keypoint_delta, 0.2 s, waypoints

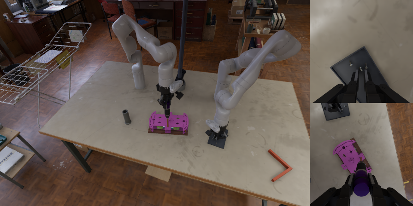R 13 688 700, 0 100 0, -62 -1 -79, 31. L 304 919 628, 2 100 1, -52 0 85, 11. Camera 1712, -6 69 72, 100 8 0

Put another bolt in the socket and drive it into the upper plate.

R500499500489500487510501513 L501504501498500498498500498
